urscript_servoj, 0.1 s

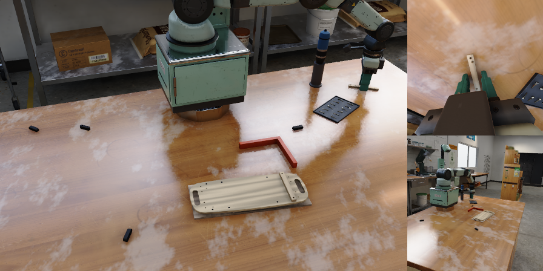R joints -81 82 10 44 -12 55 33, 57 618 775, 0 -1 -100, 84 -54 0, 30. Camera 1178 -361 1541, -77 24 -59, 30 95 0
servoj([-1.4220, 1.4277, 0.1766, 0.7718, -0.2159, 0.9569, 0.5739])
rq_move(175)

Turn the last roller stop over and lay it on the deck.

servoj([-1.4223, 1.4321, 0.1770, 0.7617, -0.2157, 0.9625, 0.5723])
rq_move(255)
